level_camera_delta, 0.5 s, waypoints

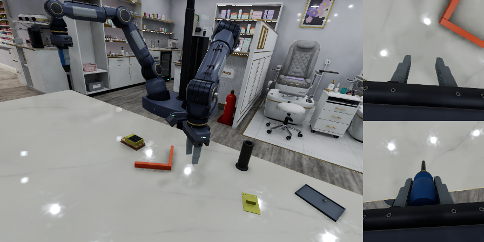R -570 149 903, 0 100 0, -82 0 57, 37. L 65 357 482, -1 100 0, -34 -1 94, 44. Base. Camera 1192, 3 43 90, 100 -8 0

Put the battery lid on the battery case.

R501499500500500500463 L658519387499565499500 B500500500
